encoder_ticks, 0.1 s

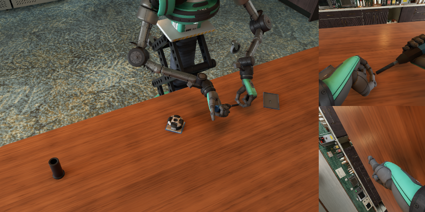R joints 20 31 -51 98 128 45 63, 578 -120 898, 87 28 41, 49 -34 -80, 0, tips 65 95 80, 22 45 77, 5 43 76, -12 40 73, -29 52 77. L joints 32 36 -59 103 12 -47 88, 498 24 789, 10 -53 -84, -98 -20 0, 0, tips 19 -40 107, 19 -51 107, 7 -45 63, -11 -43 56, -22 -41 51. Torso joints 280. Base. Camera 1253 -804 1810, -63 32 -70, 44 90 2
2281,2401,1473,3163,3508,2564,2766,0,65,95,80,22,45,77,5,43,76,-12,40,73,-29,52,77,2411,2453,1381,3215,2180,1510,3054,0,19,-40,107,19,-51,107,7,-45,63,-11,-43,56,-22,-41,51,280,0,0,2048

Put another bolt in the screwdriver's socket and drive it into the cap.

2281,2394,1471,3161,3509,2566,2763,0,64,96,80,22,45,75,5,45,73,-11,42,71,-29,51,77,2411,2453,1382,3216,2179,1509,3054,0,19,-48,102,21,-43,102,7,-44,64,-11,-43,56,-21,-41,52,280,0,0,2048
